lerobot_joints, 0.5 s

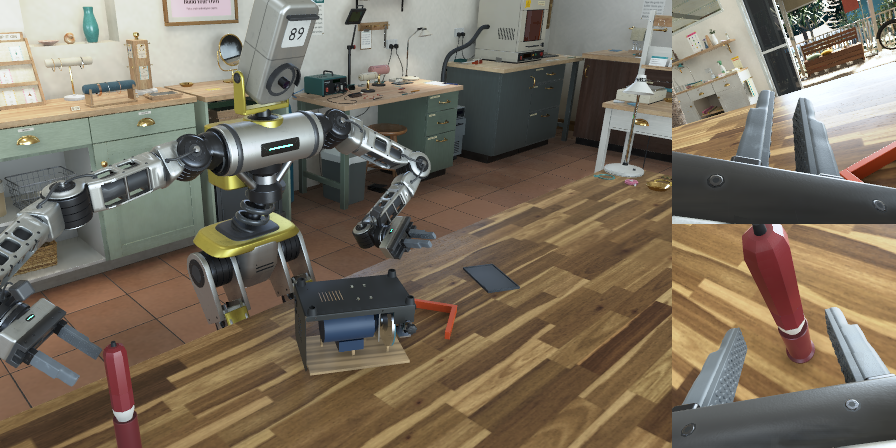R joints 33 83 -41 39 -32 83 -96, 401 -628 952, 63 54 -56, 65 -76 0, 62. L joints 36 60 -98 124 -71 -93 -99, 401 245 920, 97 12 22, 22 -81 -53, 17. Torso joints 395. Base. Camera 1279 -859 1531, -69 62 -38, 67 75 0
{"right_j1.pos": 33.4, "right_j2.pos": 83.0, "right_j3.pos": -40.7, "right_j4.pos": 39.0, "right_j5.pos": -32.4, "right_j6.pos": 82.9, "right_j7.pos": -96.3, "right_grip.pos": 57, "left_j1.pos": 35.5, "left_j2.pos": 59.5, "left_j3.pos": -97.8, "left_j4.pos": 123.8, "left_j5.pos": -70.8, "left_j6.pos": -92.9, "left_j7.pos": -98.8, "left_grip.pos": 15, "t1.pos": 394.6, "forward.pos": 0.0, "left.pos": 0.0, "turn_left.pos": 0.0}

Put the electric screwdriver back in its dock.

{"right_j1.pos": 35.0, "right_j2.pos": 83.3, "right_j3.pos": -40.1, "right_j4.pos": 35.9, "right_j5.pos": -33.8, "right_j6.pos": 86.6, "right_j7.pos": -96.6, "right_grip.pos": 57, "left_j1.pos": 35.5, "left_j2.pos": 59.5, "left_j3.pos": -97.8, "left_j4.pos": 123.8, "left_j5.pos": -70.8, "left_j6.pos": -92.9, "left_j7.pos": -98.9, "left_grip.pos": 15, "t1.pos": 394.6, "forward.pos": 0.0, "left.pos": 0.0, "turn_left.pos": 0.0}
